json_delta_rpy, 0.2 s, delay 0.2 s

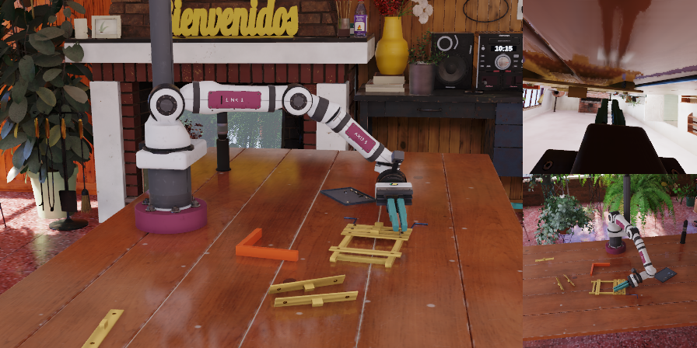R 535 -52 38, 15 -93 -35, 99 15 0, 6. Camera 556 -1611 514, -20 95 -23, 98 20 -1

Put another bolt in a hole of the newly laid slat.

{"arm": {"position": {"x": -0.1, "y": -0.2, "z": -3.8}, "grip": 0.05}}
